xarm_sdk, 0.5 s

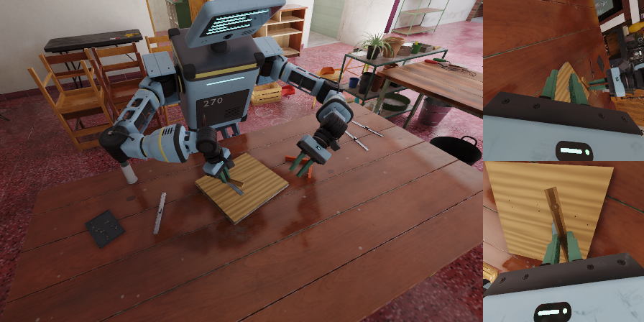R 452 -134 115, 0 25 -97, 57 -80 -20, 15. L 606 81 198, 19 -80 -56, -60 -55 58, 24. Base. Camera 1071 -325 766, -69 29 -66, 41 91 -3
right.set_servo_cartesian([452.5, -134.2, 114.9, -168.3, -8.2, 33.6])
right.set_gripper_position(117)
left.set_servo_cartesian([606.3, 80.5, 197.7, 134.4, -36.3, -16.5])
left.set_gripper_position(182)
base.move(0.0, 0.0, 0.0)

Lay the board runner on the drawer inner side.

right.set_servo_cartesian([442.5, -168.5, 79.6, -179.6, -0.1, 16.5])
right.set_gripper_position(1)
left.set_servo_cartesian([606.3, 80.4, 197.7, 134.4, -36.3, -16.5])
base.move(-0.1, -0.1, 0.0)
